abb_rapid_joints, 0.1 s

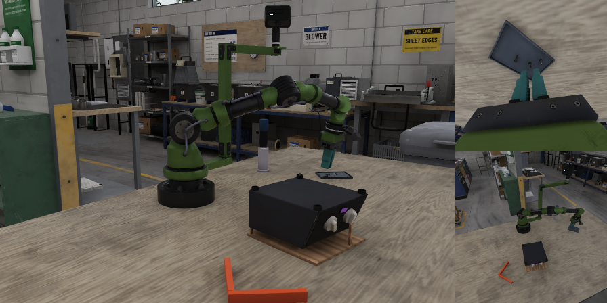R joints -44 68 53 56 -67 92 -126, 199 519 43, -17 -1 -98, 5 -100 0, 12. Camera 821 -805 378, -62 76 -20, 77 64 0
MoveAbsJ [-43.6,67.9,53.1,55.6,-67.2,92.0,-126.0], vmax, fine, tool0;
g_MoveTo 12.1;

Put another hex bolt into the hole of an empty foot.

MoveAbsJ [-43.1,69.8,53.0,56.2,-66.6,89.4,-124.3], vmax, fine, tool0;
